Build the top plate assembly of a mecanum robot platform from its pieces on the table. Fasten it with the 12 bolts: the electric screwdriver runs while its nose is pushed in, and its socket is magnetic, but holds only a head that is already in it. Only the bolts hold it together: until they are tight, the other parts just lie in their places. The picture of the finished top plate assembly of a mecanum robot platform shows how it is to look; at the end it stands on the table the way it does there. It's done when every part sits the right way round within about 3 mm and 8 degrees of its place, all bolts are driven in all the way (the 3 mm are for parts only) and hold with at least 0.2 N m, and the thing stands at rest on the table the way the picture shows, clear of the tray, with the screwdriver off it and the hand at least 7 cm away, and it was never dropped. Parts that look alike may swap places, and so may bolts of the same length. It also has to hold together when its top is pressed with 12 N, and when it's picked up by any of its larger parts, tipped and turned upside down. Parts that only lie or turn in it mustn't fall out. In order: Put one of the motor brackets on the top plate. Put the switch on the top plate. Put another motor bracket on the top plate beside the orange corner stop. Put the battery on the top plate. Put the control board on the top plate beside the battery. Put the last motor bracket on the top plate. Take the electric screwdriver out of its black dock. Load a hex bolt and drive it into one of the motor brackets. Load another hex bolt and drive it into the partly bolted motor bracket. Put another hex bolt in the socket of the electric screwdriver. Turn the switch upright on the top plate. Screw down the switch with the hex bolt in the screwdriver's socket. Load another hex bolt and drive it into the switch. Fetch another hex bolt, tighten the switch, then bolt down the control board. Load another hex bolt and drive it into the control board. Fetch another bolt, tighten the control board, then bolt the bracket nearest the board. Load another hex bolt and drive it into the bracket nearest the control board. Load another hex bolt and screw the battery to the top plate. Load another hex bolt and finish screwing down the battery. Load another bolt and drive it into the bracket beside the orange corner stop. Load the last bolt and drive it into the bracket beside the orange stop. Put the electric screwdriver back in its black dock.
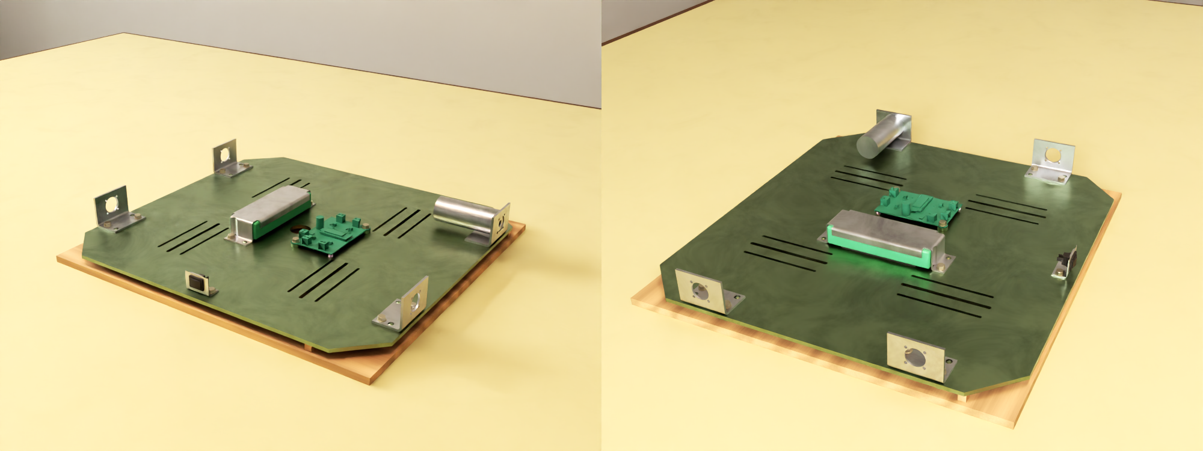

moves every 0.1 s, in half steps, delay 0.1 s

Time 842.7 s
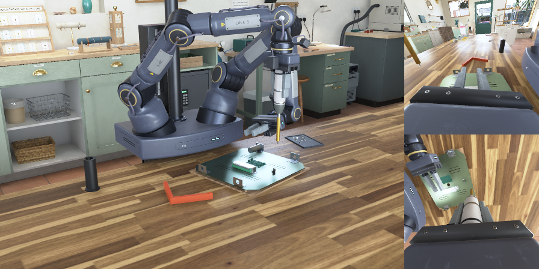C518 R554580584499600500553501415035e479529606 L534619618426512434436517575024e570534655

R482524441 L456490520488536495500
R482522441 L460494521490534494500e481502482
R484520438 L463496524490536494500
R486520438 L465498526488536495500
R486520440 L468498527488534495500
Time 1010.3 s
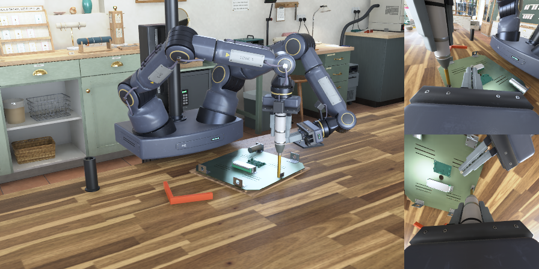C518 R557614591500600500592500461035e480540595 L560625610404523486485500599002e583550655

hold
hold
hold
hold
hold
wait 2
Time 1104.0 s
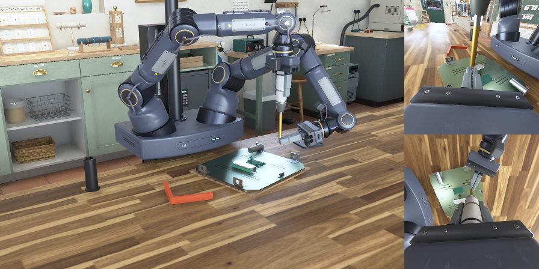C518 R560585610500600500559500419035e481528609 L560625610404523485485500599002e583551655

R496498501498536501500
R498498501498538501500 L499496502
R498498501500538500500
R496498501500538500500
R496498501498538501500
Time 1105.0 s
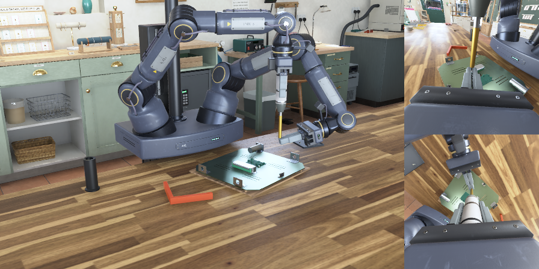C518 R560585611500600500494500400035e481525613 L560625610404523486485500599002e583550655

R498498501498538501500
R498496501500536500500
R498496501500538500500 L498498501
R496496501500538500500
R496496501500538500500
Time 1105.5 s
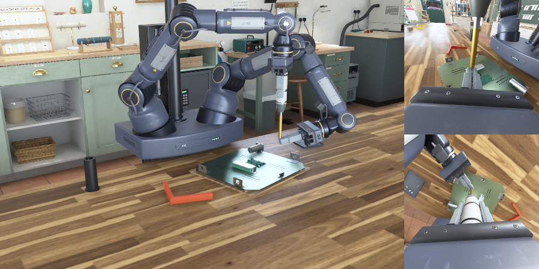C518 R560585611500600500459500409035e482524615 L560625610404523486485500599001e583551655

R496496501500538500500
R496496501500536500500
R498496501500538500500
R496496501500538500500
R496496501500538500500
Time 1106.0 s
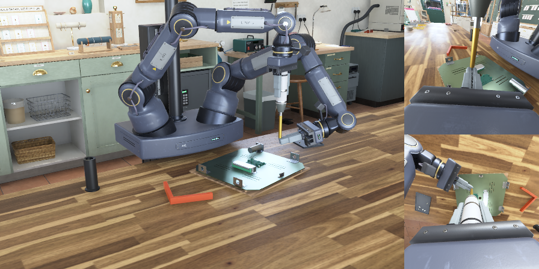C518 R560585611500600500429500430035e482523618 L560625610404523486485500599001e583551655

R496496501500536500500
R498496501501538502500
R498498501500538500500
R496498501500536500500
R496496501500524500500
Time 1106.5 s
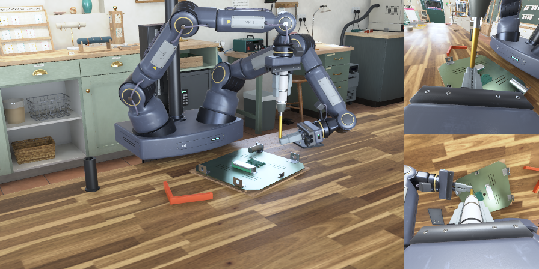C518 R561585611499600500408500460035e482522620 L560625610404523486485500599001e583551655

R496496501500510500500
hold
hold
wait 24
L498498501500500500514
L498500501500500500508
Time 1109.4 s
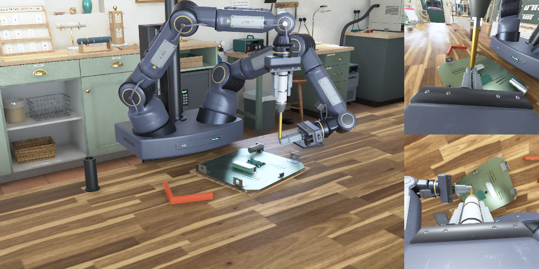C518 R561585611500600500404500470035e482522620 L560625610404523486485500599002e583551655

hold
L496498501
hold
hold
hold
L507500502
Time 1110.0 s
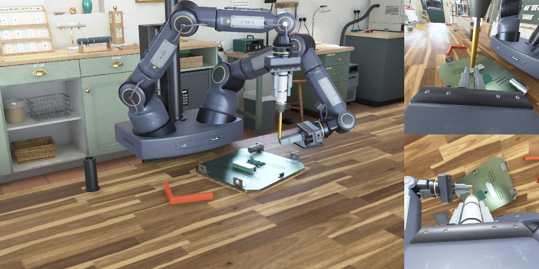C518 R561585611499600500404500470035e482522620 L560625610404523486485500599009e583551655

L518500504
L532502510497504495500
L544506519491512490500e508518498
L543506530486518487500
L534504536485522483500
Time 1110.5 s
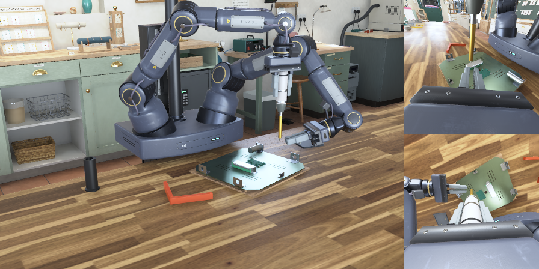C518 R561585611499600500404500470035e482522620 L568626613404526489489504599009e584553655

L528504542482526480500
L520502544482526480500
R498494501 L517502547484526479500
R498488501 L517504547484526479500
R496478501 L520504551482526480500
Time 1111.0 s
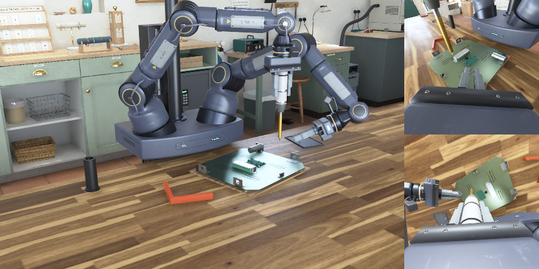C518 R561585611499600500404500470035e482522620 L576628624409542505514519597009e584549657

R497466503 L519504555482526480500
R509472512 L516504554485524481500
R529490523 L516504554482526480500
R539516531 L516504552482526480500
R537534531e539532508 L514504554484526479500
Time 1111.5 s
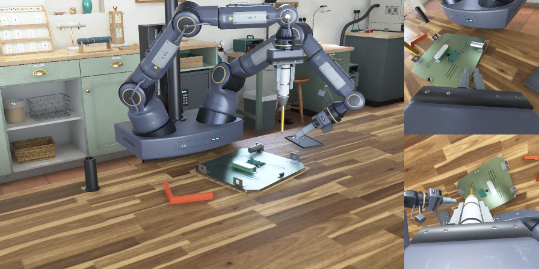C518 R564580613500600500404500470035e486524623 L581629638421560517541530586009e582540663

R534544528 L515504556484526479500
R530550527 L515504556482526480500
R527552524 L514504554482526480500
R520550520 L514506552484526479500
R512550513 L514506552484526479500
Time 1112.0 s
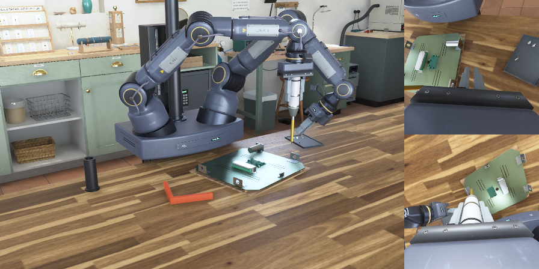C518 R574593621499600500404499470035e495531625 L586631653439576522566533568009e577530672

R507546511 L514506552484524479500
R502536506 L513506550482524480500
R497528503 L511508549483524482500
R496524501 L511510549484526479500
R499518502 L510510547484526479500
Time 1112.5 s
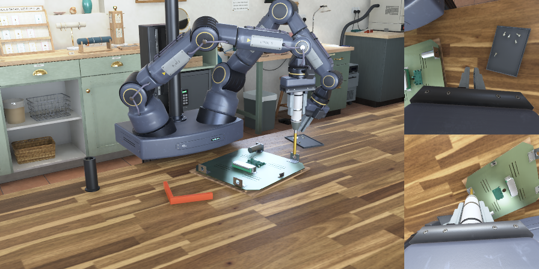C518 R576606623499600500404500470035e498535625 L590634667460589521585528544009e572520684

R498512501 L510510547482524480500
R498506501 L510512547482524480500
R498502501 L511516543482526480500
L510518539484526479500
L509518535484524479500
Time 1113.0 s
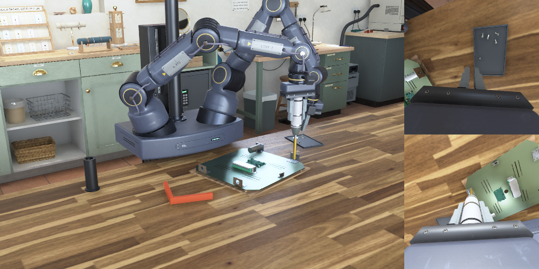C518 R577610623500600500404500470035e499536625 L594638680482598512597516518009e567515696

L506520530485522481500
L504528522486520485500
L502536514491514488500
L500536508494508493500
L497526503
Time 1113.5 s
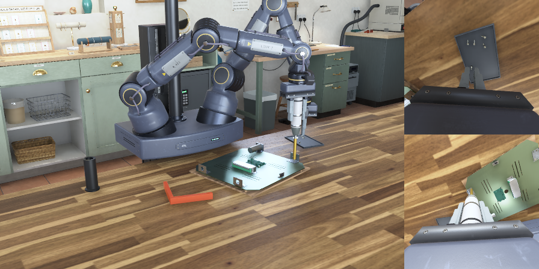C518 R577610623500600500404500470035e499536625 L596646687499600501600501498009e568515701

L499512502
L498504501
hold
hold
hold
hold
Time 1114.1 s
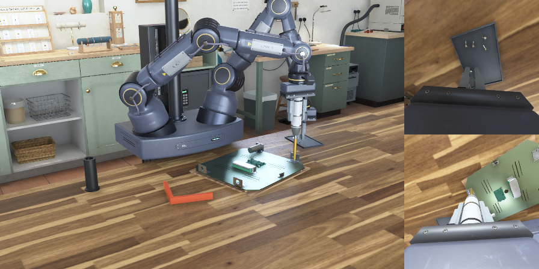C518 R577610623499600500404500470035e499536625 L596650687499600500600501496009e572517700

hold
hold
hold
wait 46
L496502501500496500500
R499498502 L496508501500492500500
